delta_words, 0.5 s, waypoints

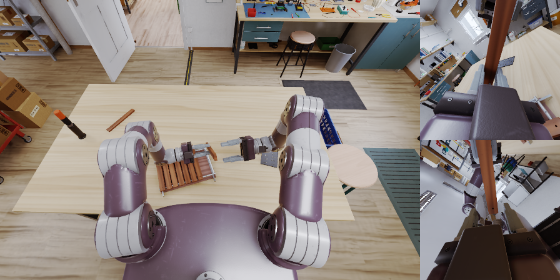R 63 655 371, -98 4 -19, 15 75 -64, 60. L -12 741 437, 98 1 21, 14 72 -68, 26. Base. Camera 1708, 0 83 55, 100 0 0

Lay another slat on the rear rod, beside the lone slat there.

R right 9 up 10 away 72 tipaway 25 cw 19 tipright 7 L left 5 down 6 away 68 tipaway 18 ccw 12 tipleft 15 close 4 B500500500
